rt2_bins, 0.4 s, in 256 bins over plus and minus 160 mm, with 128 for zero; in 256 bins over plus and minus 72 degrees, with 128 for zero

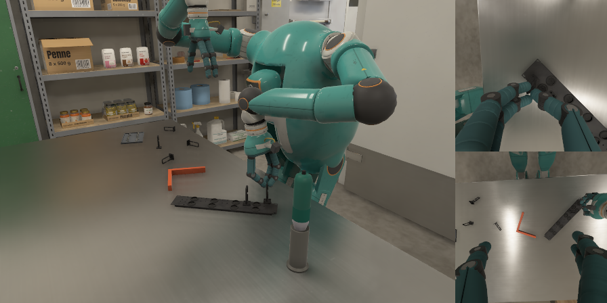R 371 -27 1130, 0 0 -100, 0 100 0, 126, tips 0 -75 146, 12 74 147, -12 74 147. L 315 237 840, -12 13 -98, 99 -1 -12, 0, tips 0 7 144, 12 -8 146, -12 -5 145. Base. Camera 835 908 1259, -48 -80 -36, -86 52 -2

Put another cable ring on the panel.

0 128 128 128 128 128 128 0 128 128 128 128 128 128 128 128 128 128 128 126 128 128 128 255 128 128 128 128 128 128 128 128 128 128 128 128
